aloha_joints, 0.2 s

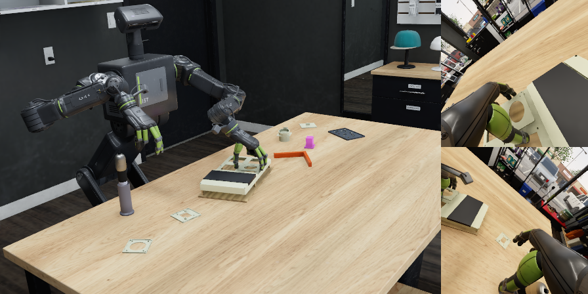R joints 56 79 -39 124 70 -79 41, 434 -342 204, 0 0 -100, 100 0 0, 87, tips 15 -5 125, 24 98 126, 6 98 125, -10 40 66, -22 39 59. L joints 70 4 -76 72 29 -94 85, 587 -2 56, 1 3 -100, -92 -39 -2, 81, tips 15 1 125, 24 -95 125, 6 -95 125, -10 -41 60, -21 -41 55. Torso joints 341. Base. Camera 1663 -1383 731, -62 71 -32, 76 64 -6
[1.220, 0.072, -1.333, 1.263, 0.501, -1.633, 1.477, 0.84, 0.015, 0.001, 0.125, 0.024, -0.095, 0.125, 0.006, -0.095, 0.125, -0.010, -0.041, 0.060, -0.021, -0.041, 0.055, 0.976, 1.382, -0.688, 2.159, 1.223, -1.384, 0.711, 0.91, 0.015, -0.005, 0.125, 0.024, 0.098, 0.126, 0.006, 0.098, 0.125, -0.010, 0.040, 0.066, -0.022, 0.039, 0.059, 0.341, 0.000, 0.000, 0.000]

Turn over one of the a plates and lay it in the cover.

[1.226, 0.077, -1.326, 1.286, 0.506, -1.655, 1.479, 0.92, 0.016, 0.006, 0.125, 0.024, -0.098, 0.125, 0.006, -0.097, 0.125, -0.010, -0.040, 0.064, -0.021, -0.040, 0.058, 0.976, 1.383, -0.688, 2.159, 1.224, -1.384, 0.711, 0.90, 0.015, -0.004, 0.125, 0.024, 0.098, 0.126, 0.006, 0.097, 0.125, -0.010, 0.041, 0.066, -0.022, 0.040, 0.059, 0.341, 0.000, 0.000, 0.000]
